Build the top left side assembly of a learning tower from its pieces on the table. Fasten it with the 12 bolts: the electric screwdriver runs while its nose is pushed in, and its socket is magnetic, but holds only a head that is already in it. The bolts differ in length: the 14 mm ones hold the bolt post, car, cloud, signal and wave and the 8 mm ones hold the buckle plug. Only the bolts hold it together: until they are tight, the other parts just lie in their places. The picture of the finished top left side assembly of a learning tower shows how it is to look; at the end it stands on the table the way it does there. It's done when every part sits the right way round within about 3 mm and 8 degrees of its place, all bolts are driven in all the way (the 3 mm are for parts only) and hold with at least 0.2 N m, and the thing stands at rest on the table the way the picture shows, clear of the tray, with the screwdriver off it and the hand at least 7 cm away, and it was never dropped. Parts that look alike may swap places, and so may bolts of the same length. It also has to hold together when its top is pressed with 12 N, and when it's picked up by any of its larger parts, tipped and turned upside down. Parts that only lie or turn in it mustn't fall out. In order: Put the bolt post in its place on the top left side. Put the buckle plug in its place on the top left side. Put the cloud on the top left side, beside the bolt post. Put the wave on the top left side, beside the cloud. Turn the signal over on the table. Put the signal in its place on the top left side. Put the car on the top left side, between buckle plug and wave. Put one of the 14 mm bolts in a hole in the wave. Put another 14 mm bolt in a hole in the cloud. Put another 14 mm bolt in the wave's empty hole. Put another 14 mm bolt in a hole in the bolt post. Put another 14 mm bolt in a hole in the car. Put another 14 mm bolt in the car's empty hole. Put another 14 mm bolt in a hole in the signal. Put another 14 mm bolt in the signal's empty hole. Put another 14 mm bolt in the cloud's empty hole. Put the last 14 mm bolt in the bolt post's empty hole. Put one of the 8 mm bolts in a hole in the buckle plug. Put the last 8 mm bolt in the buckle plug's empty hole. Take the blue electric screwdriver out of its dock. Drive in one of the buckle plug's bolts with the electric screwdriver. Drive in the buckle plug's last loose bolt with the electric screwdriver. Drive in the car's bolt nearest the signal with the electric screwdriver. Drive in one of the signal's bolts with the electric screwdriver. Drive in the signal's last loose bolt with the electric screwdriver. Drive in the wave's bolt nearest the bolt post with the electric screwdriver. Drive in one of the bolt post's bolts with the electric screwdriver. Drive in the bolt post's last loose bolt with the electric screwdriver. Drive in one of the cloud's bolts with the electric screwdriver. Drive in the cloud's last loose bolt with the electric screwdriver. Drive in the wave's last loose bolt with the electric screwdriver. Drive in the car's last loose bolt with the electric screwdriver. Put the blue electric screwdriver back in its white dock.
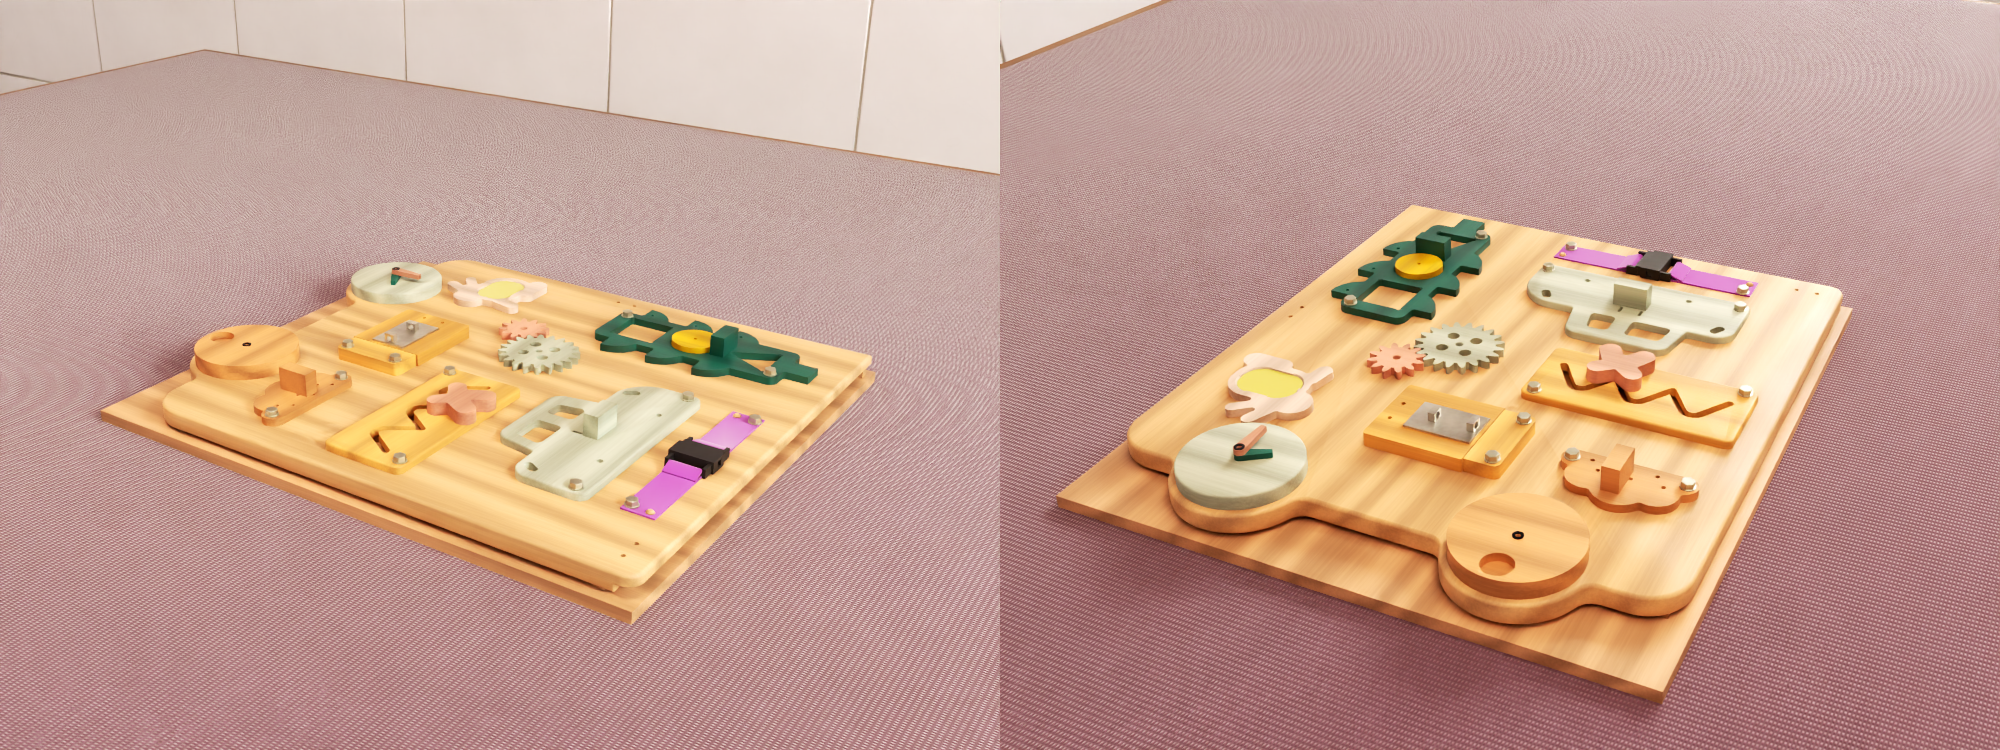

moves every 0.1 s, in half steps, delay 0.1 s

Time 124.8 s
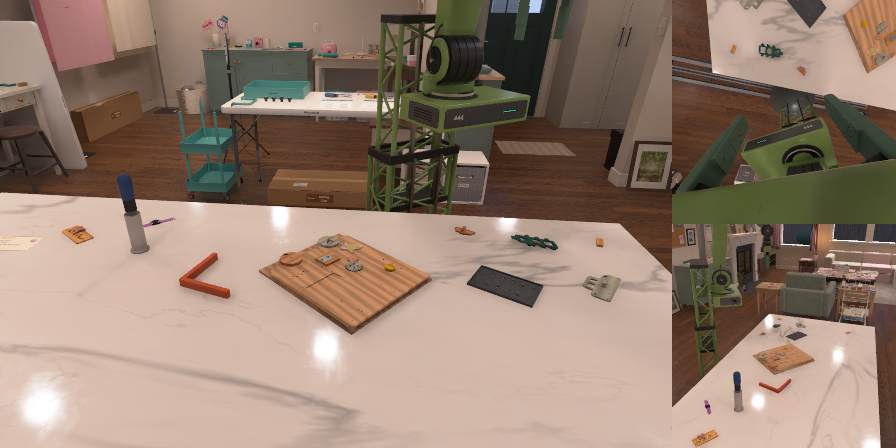C527 R620520527499600500407499463104e594367595

B495493516
hold
hold
hold
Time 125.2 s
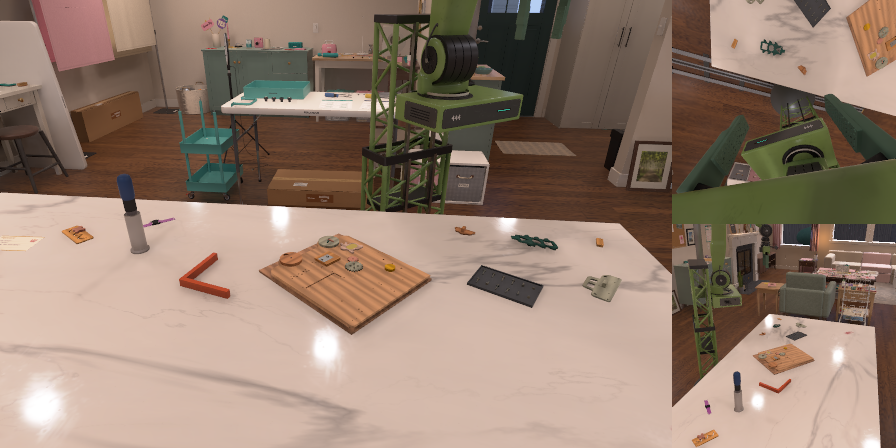C527 R621520528499600500408499461104e593367596

hold
hold
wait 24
R502504499
R503510493501498502500
